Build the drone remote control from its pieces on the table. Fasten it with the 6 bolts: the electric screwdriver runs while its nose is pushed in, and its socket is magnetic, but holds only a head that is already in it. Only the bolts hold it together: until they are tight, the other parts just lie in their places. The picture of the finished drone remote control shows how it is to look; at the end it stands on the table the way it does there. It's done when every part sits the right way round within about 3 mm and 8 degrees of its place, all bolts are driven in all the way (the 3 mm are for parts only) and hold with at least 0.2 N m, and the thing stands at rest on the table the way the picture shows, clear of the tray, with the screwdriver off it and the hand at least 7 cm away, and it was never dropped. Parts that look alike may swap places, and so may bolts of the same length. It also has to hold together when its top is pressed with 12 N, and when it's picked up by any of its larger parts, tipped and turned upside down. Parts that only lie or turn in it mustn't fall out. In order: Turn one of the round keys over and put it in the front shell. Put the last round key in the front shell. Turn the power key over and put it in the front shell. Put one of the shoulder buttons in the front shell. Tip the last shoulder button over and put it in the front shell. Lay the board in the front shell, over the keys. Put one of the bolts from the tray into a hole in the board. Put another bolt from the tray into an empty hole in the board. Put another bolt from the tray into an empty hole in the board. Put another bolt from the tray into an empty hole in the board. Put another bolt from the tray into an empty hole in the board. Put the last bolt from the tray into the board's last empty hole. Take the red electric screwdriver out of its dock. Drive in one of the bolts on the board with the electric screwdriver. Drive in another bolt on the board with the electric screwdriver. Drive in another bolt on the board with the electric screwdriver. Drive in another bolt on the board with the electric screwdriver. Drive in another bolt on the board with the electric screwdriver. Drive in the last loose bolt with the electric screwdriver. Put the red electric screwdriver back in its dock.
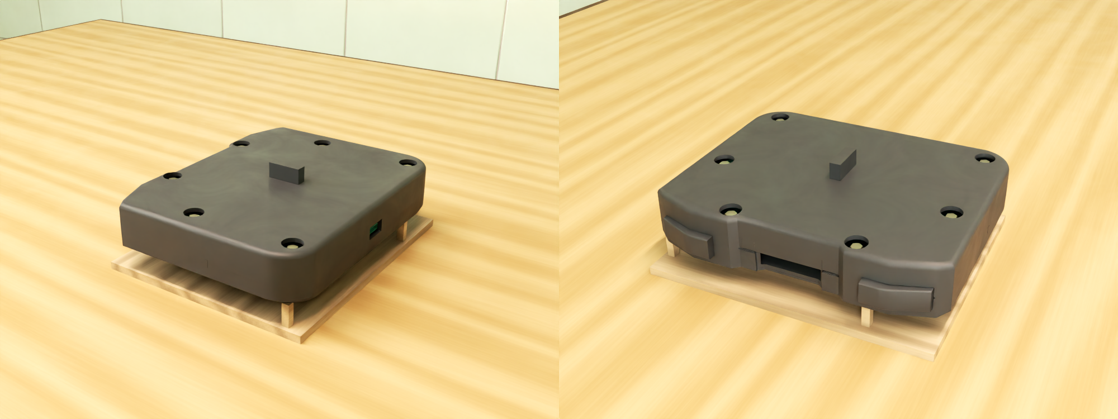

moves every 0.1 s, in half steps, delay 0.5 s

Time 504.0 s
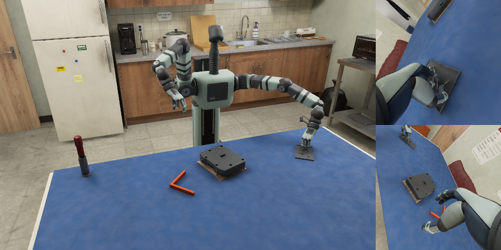C526 R483643591500600500571500429060t513503605i520575605m505575605r492534556e489573662 L662710594500600500565500576004t515472590i515449592m505463562r492466556e644636658

hold
L498498504
hold
hold
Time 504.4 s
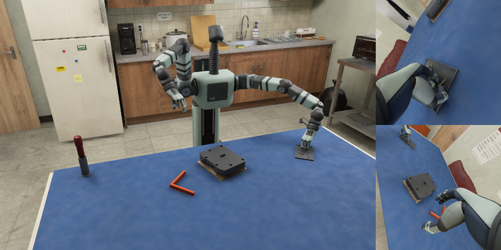C526 R483643592500600500571500429060t513503605i520575605m505575605r492534556e489573662 L662712594500600500565500576004t515472590i515449592m505463562r492466556e644638658

L498498502
hold
hold
hold
